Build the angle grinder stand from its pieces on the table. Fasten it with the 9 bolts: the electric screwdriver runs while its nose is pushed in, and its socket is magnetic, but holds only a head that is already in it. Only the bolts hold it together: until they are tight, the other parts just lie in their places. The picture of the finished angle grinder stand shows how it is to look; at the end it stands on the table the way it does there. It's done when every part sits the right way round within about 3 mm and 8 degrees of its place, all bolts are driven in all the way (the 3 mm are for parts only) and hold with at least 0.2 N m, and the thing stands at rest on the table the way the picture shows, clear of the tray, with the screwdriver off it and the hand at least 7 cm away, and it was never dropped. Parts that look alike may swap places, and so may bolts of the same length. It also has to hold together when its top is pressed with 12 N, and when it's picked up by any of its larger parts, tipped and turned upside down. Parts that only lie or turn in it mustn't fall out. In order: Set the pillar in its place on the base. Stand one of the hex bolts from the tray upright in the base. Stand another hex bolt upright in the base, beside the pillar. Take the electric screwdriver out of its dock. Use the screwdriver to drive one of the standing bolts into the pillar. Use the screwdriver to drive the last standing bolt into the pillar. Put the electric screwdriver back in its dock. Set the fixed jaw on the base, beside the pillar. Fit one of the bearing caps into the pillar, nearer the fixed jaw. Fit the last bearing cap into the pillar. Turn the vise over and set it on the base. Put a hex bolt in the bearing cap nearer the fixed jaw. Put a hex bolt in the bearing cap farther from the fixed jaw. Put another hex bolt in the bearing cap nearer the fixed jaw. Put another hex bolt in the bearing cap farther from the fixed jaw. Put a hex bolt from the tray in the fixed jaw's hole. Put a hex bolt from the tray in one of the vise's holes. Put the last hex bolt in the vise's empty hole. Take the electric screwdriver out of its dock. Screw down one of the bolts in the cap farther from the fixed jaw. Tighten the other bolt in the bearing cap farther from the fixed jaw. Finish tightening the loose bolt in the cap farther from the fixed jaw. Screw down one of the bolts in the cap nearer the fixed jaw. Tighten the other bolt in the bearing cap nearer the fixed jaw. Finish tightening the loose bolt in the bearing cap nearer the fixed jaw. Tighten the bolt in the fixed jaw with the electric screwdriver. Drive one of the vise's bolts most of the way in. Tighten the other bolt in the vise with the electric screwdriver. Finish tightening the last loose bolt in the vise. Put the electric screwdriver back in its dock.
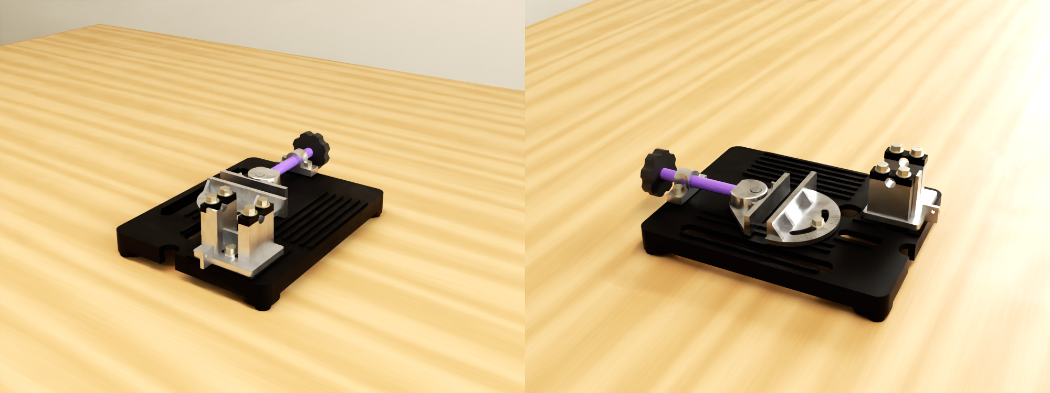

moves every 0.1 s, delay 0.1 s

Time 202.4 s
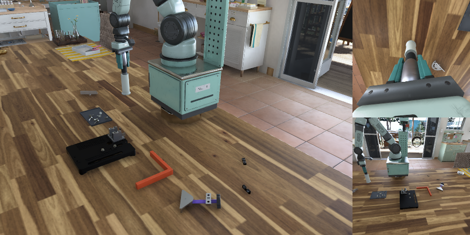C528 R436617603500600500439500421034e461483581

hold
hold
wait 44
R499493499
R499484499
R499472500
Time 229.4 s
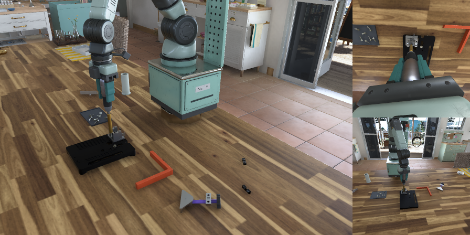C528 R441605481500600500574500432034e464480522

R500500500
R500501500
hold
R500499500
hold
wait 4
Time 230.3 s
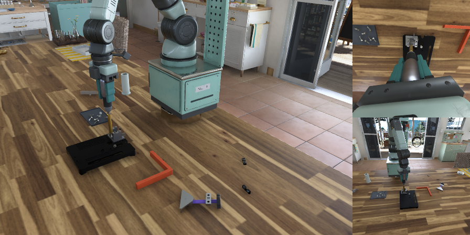C528 R441605481500600500574500432034e464480522

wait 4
R500501500
R499503500
R500504500
R501503500
hold
R501502502
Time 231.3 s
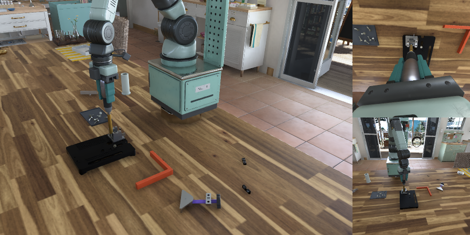C528 R441606481500600500574500432034e463480522

R500503502
R499503502
R499502500
R499500499
hold
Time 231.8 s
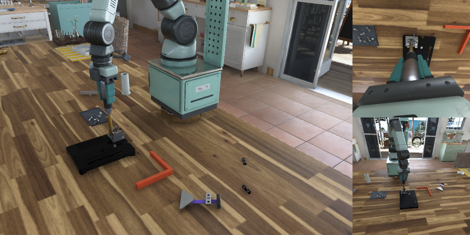C528 R441607481500600500574500432034e463481522

hold
hold
hold
Re507498495
hold
hold
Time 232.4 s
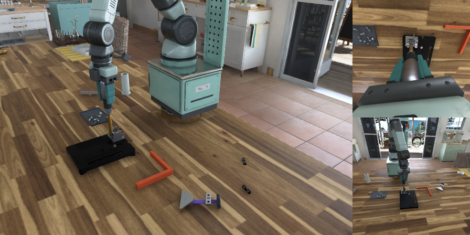C528 R441607481500600500574500432034e464481520

R500500500
R500502500
R500504500
R500504500
R500504500
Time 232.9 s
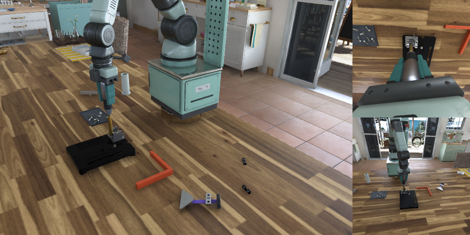C528 R441608481500600500574500432034e463481519

R499505500
hold
hold
hold
hold
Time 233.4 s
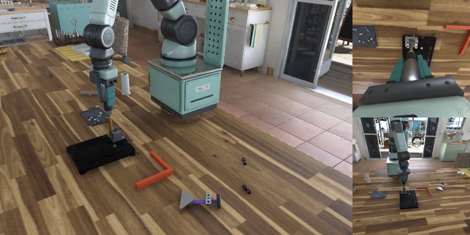C528 R441609481501600500574500432034e463482519

R500503500
R500504500
hold
R499503501499501501500
hold
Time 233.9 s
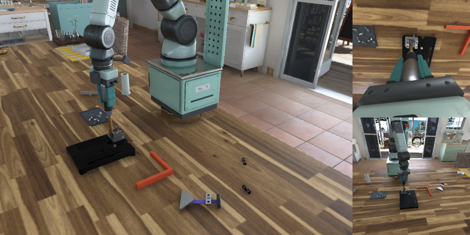C528 R441609481501600500574500432034e463482518

R499503500
hold
R499504500
hold
hold
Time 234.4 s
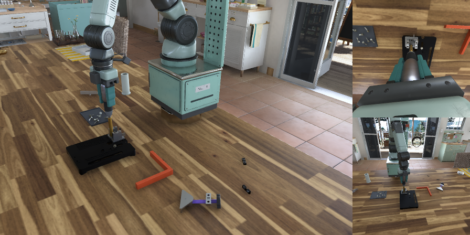C528 R441610481501600500573500432034e462482518

hold
hold
hold
R499504500
hold
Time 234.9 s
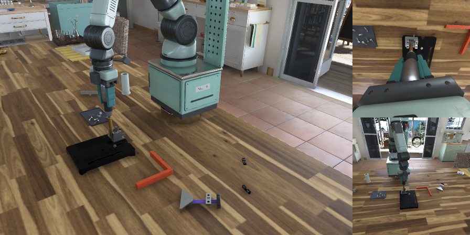C528 R441610481501600500573499432034e462482518

hold
hold
hold
R499504500
hold
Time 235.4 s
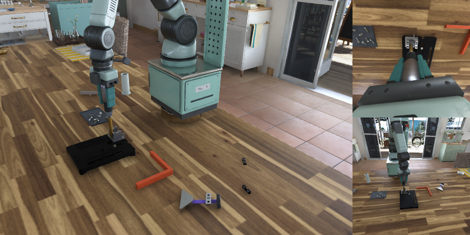C528 R441610481501600500573499432034e462482518

hold
hold
hold
R500504500
hold
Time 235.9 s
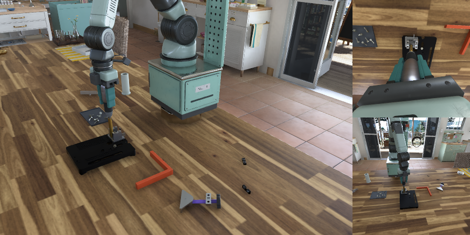C528 R441611481501600500573499432034e462482518

hold
R499503500
hold
hold
hold
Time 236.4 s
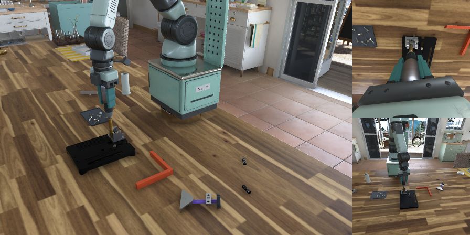C528 R441611481500600500574500432034e462482518

hold
Re511500487
hold
hold
hold
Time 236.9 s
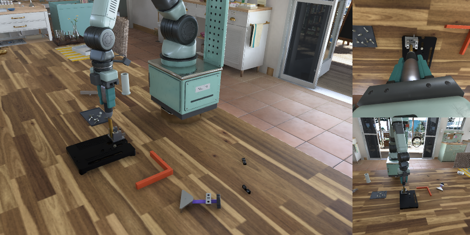C528 R441611481501600500573500432034e465482515

R499501500
R499494501
R499486501
R499479501
R500475499
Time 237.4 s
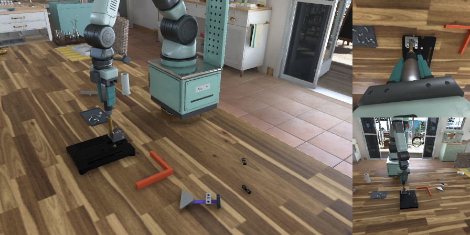C528 R440607481500600499573500432034e468479518

R501480496500499500500
R502488491500497500500
R505495481500495500500
R508499472500493500500
R508501472501493500500
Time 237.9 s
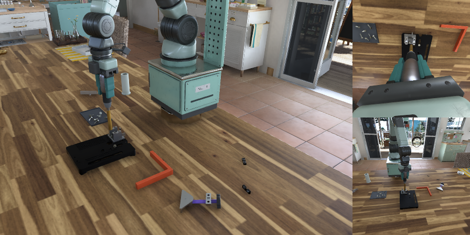C528 R441600477499600499576500435034e471478519

R507503475500494500500
R504508484
R501513493
R500515498
R500513499
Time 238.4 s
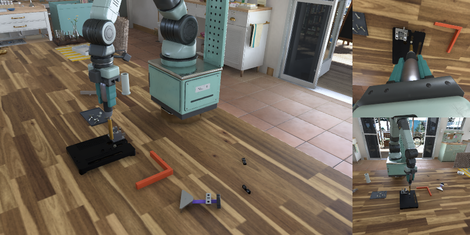C528 R444605467500600500581500441034e468482511

R500508500
hold
hold
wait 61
R500500501
R502503503
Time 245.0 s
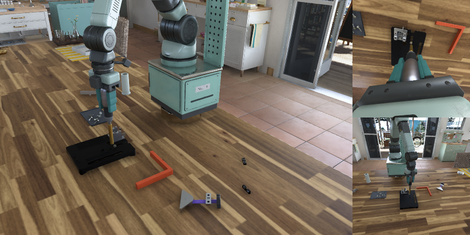C528 R444608467500600500581500441034e467484510

R504505504
R504506504
R503506503
R502505501
R501503500
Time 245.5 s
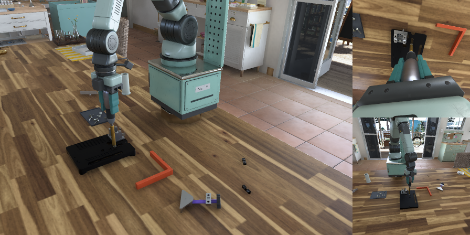C528 R445611468500600500581500441034e467484509

R500503500
R500504500
R500505499
R500505500500499500500
R501504500
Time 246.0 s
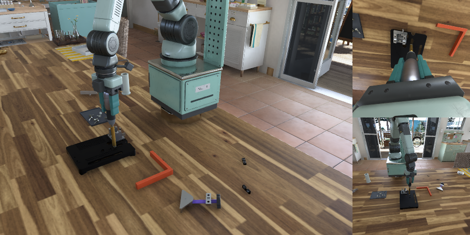C528 R445612468499600500581501441034e467485508

hold
R500503500500500500500
R500502500
hold
hold
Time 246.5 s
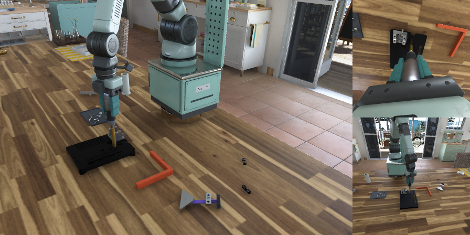C528 R446612468500600500581500441034e466485508

hold
hold
hold
hold
hold
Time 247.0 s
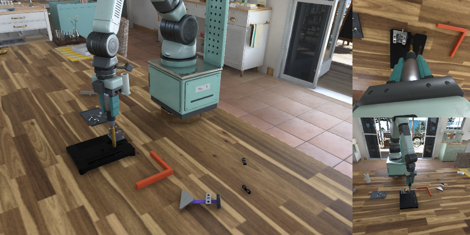C528 R445612468500600500581500441034e466485508

hold
R501496500
R501489500
R501480500
R500472500
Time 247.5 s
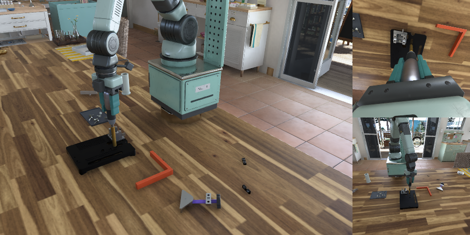C528 R446610468500600500581500441034e468483510

R500466500
R501466502
R500473509500502500500
R499484518500504500500
R498493527500505500500
